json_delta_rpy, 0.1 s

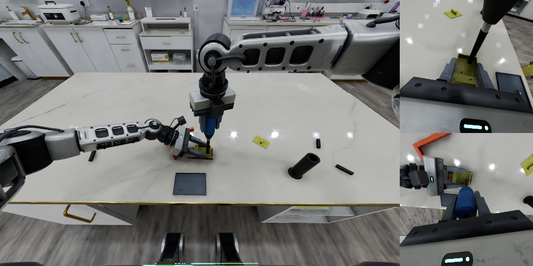R 419 -32 936, 1 0 -100, 31 -95 0, 37. L 431 -12 792, -6 -87 -50, -100 7 0, 46. Base. Head 0 48. Camera 118 0 1237, 67 0 -74, 0 -100 0

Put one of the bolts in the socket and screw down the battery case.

{"right": {"position": {"x": 0.0, "y": 0.0, "z": -1.6}, "grip": 0.25}, "left": {"grip": 0.33}}
